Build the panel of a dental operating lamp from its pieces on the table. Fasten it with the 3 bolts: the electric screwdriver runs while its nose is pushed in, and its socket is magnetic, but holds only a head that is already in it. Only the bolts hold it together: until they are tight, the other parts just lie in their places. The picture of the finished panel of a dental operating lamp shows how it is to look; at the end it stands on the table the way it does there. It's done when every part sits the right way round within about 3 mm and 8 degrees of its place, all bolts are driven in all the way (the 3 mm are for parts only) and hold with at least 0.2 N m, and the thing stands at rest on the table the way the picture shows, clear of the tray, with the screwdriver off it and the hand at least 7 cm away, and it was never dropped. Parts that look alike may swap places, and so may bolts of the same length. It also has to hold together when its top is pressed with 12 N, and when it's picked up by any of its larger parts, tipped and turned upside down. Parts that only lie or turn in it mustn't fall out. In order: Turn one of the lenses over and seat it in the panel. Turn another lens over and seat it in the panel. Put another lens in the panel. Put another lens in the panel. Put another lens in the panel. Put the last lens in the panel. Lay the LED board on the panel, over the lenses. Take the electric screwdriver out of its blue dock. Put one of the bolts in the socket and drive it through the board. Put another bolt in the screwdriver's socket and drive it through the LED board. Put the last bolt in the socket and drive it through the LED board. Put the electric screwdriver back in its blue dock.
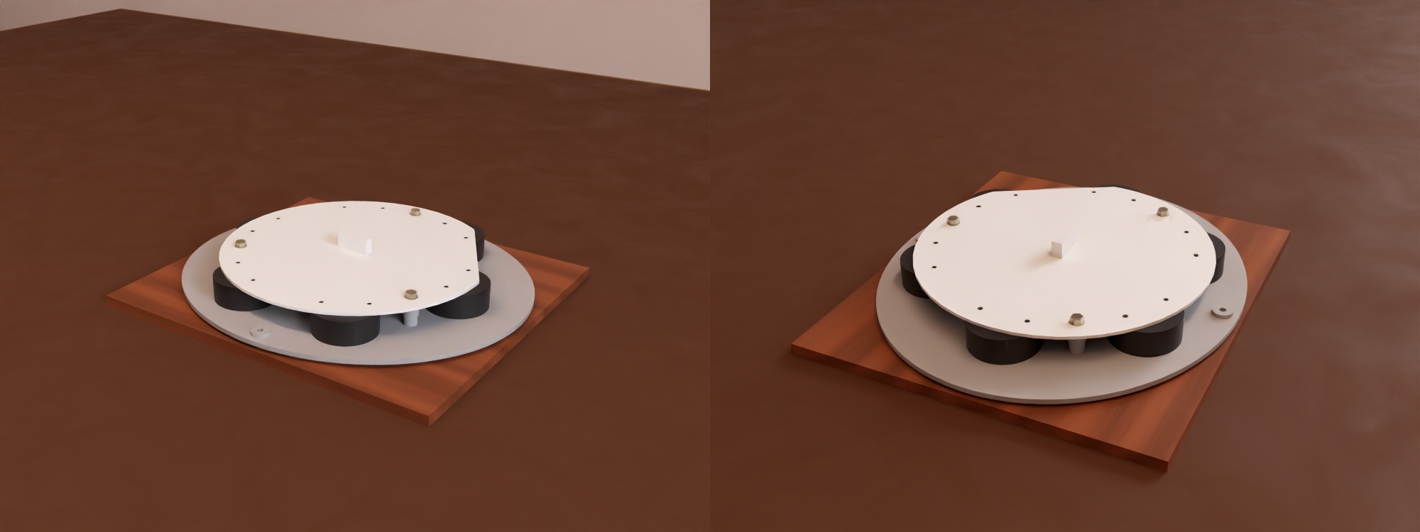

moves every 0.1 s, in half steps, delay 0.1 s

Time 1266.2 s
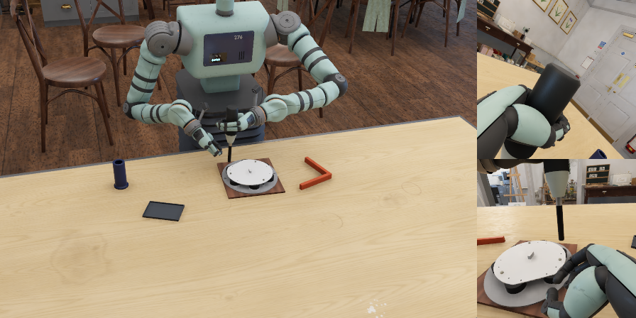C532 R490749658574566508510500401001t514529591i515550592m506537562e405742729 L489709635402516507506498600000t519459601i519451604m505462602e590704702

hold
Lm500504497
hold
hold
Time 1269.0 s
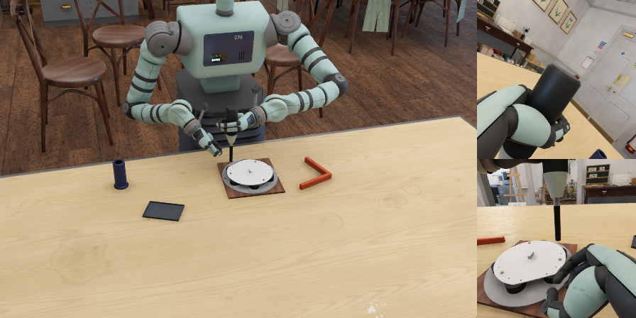C532 R490749658574566508510500401001t514529591i515550592m506537562e405742729 L489709635402516507506498600000t518459601i518451604m504463602e590704702

Lm500503498
hold
Lm500499500
Lm500498502
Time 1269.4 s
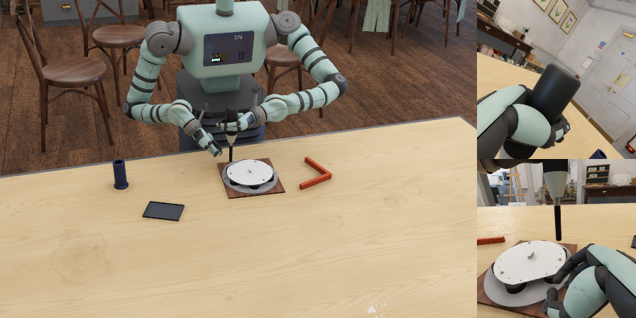C532 R490749658574566508510500401001t514529591i515550592m506537562e405742729 L489709635402516507506498600000t518459601i518451604m505465600e590704702

hold
Lm500501500
Lm499504498
hold
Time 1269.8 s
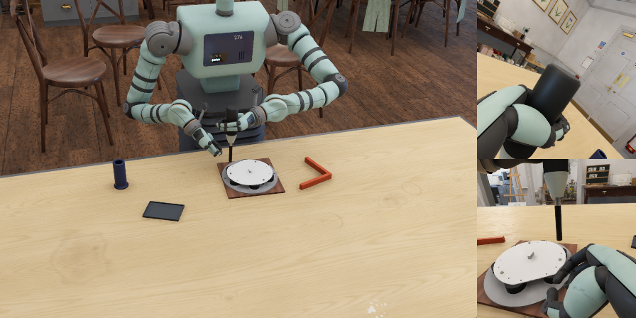C532 R490749658574566508510500401001t514529591i515550592m506537562e405742729 L489709635402516507506498600000t518459601i518451604m505462602e590704702

hold
Lm500504497
Lm500505496
Lm500504497
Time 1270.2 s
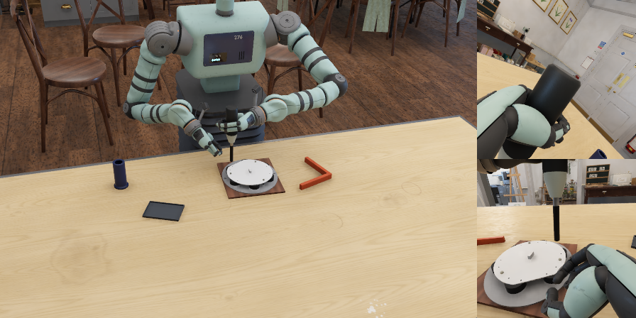C532 R490749658574566508510500401001t514529591i515550592m506537562e405742729 L489709635402516507506498600000t518459601i518451604m504465600e590704702

Lm500500501
Lm500498502
hold
Lm500502499
Lm500503498
hold
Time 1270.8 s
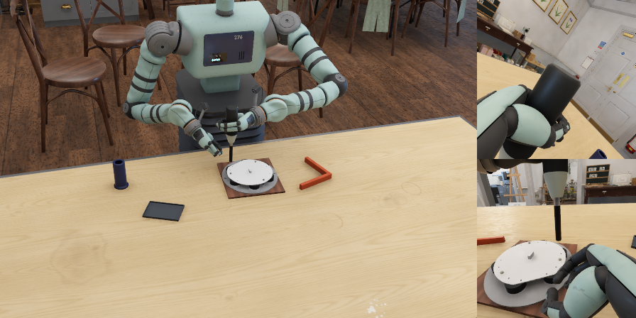C532 R490749658574566508510500401001t514529591i515550592m506537562e405742729 L489709635402516507506498600000t518459601i518451604m504463601e590704702

Lm500501500
Lm500499501
hold
Lm499501500
Lt502490496m499502499
Lm499503498
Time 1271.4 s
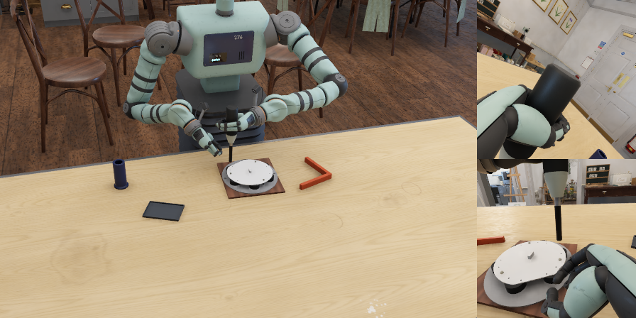C532 R490749658574566508510500401001t514529591i515550592m506537562e405742729 L489709635402516507506498600000t518459601i518451604m505463602e590704702

Lm500505497
Lt502489495m500505496
Lm500505497
Lm500502499
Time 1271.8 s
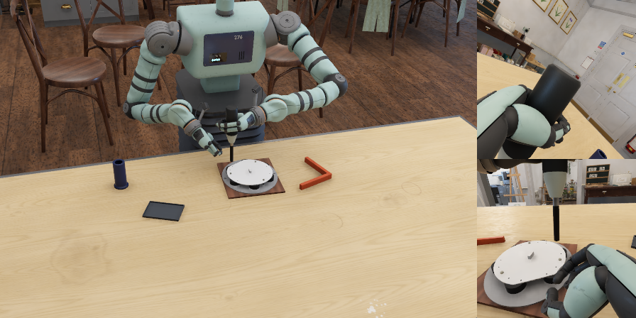C532 R490749658574566508510500401001t514529591i515550592m506537562e405742729 L489709635402516507506498600000t518459601i518451604m504466600e590704702

Lm500499501
Lm500497502
hold
Lm500502499
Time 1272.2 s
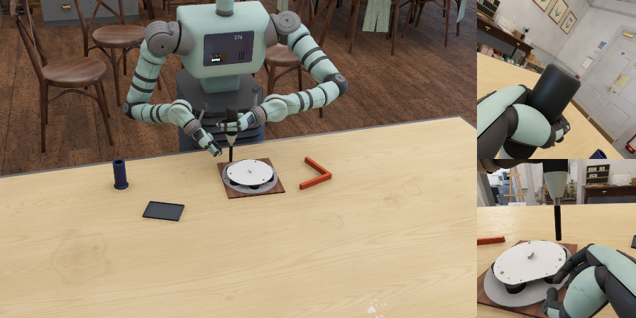C532 R490749658574566508510500401001t514529591i515550592m506537562e405742729 L489709635402516507506498600000t518459601i518451604m504463601e590704702

Lm500504498
hold
Lm499500500
R499490503 Lm500498501
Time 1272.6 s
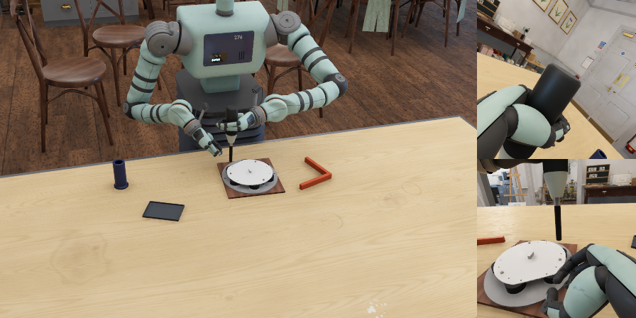C532 R490749658574566508510500401001t514529591i515550592m506537562e405742729 L489709635402516507506498600000t518459601i518451604m505464601e590704702

R499480503 Lm500499500
R499466503 Lm500503498
R498454501
R501450502 Lm499502500
